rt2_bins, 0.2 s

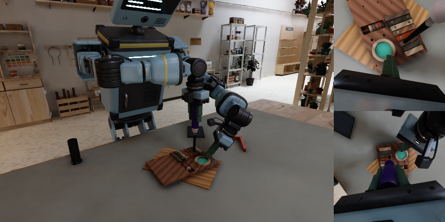R 470 49 196, 0 3 -100, 100 5 0, 34. L 533 72 44, -34 -41 -84, -76 64 -1, 0. Base. Camera 1022 -445 472, -80 51 -31, 55 83 -3

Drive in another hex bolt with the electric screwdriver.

0 127 128 126 128 128 128 208 128 128 128 128 128 128 255 128 128 128
